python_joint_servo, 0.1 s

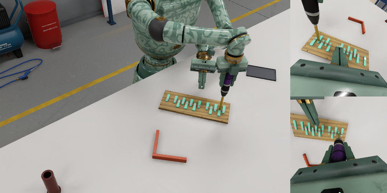R joints 114 24 -96 65 136 -112 110, 638 -179 938, 0 0 -100, 54 84 0, 32. L joints 60 -4 -67 96 35 -77 -122, 527 -193 851, 58 -59 -56, -70 -71 3, 2. Torso joints 208. Base. Camera 1151 -998 1704, -58 45 -68, 61 79 1
right.servo_j([1.994, 0.426, -1.682, 1.138, 2.367, -1.955, 1.913])
right.gripper.move(0.032)
left.servo_j([1.040, -0.063, -1.162, 1.669, 0.606, -1.346, -2.125])
left.gripper.move(0.002)
torso.move(0.208)
base.move(0.000, 0.000, 0.000)

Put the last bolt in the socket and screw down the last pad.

right.servo_j([1.988, 0.428, -1.681, 1.141, 2.357, -1.945, 1.909])
right.gripper.move(0.023)
left.servo_j([1.014, -0.131, -1.222, 1.587, 0.396, -1.196, -2.108])
left.gripper.move(0.000)
